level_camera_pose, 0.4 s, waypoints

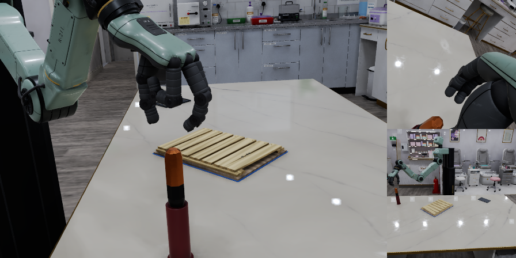R -43 174 596, 0 100 1, 87 0 -49, 56, tips 19 18 149, 31 93 150, 8 93 150, -13 49 80. Base. Camera 445, -2 32 95, 100 5 0
R489544399500600501587500451056t500500500i500500500m500500500r500500500 B500500500

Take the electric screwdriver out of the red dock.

R489544397500600501587500451055t500501499
